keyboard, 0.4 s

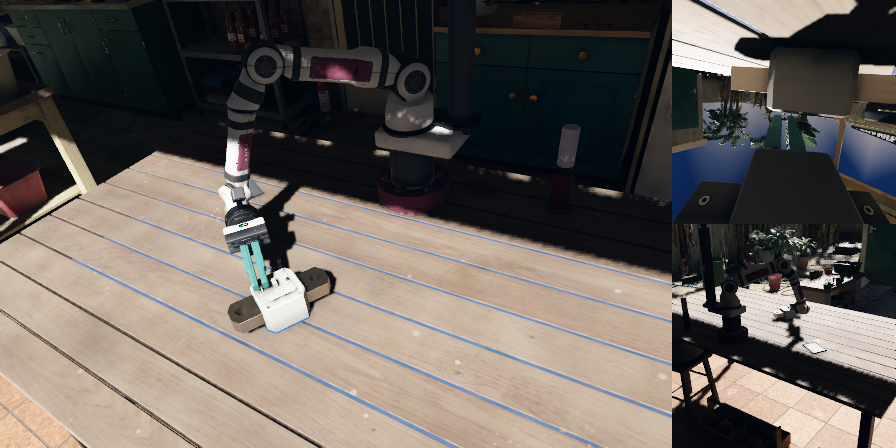R -220 568 629, 29 21 -93, 96 -1 29, 6. Camera 650, -8 59 80, 99 14 0

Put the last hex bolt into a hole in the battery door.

> f3 x3
